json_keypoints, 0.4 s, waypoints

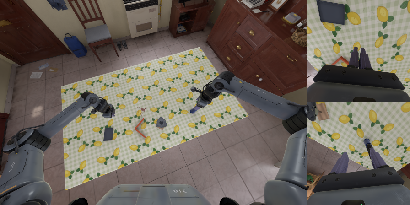R 476 -316 286, 0 1 -100, 91 -42 0, 66. L 428 330 172, -1 0 -100, 100 0 -1, 9. Base. Head 0 69. Camera 216 0 984, 36 0 -93, 0 -100 0
{"right": {"points": [475.2, -317.4, 405.6, 436.8, -298.3, 285.6, 514.3, -334.4, 285.5]}, "left": {"points": [429.1, 330.2, 292.2, 443.2, 329.9, 172.1, 413.8, 329.9, 172.3]}, "base": [0.0, 0.0, 0.000], "head": [0.000, 1.200]}

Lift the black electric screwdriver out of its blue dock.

{"right": {"points": [501.8, -379.3, 403.7, 463.3, -361.1, 283.7, 540.8, -397.2, 283.8]}, "left": {"points": [429.3, 330.2, 292.2, 443.5, 329.9, 172.2, 413.8, 330.0, 172.3]}, "base": [0.1, -0.1, 0.000], "head": [-0.002, 1.200]}
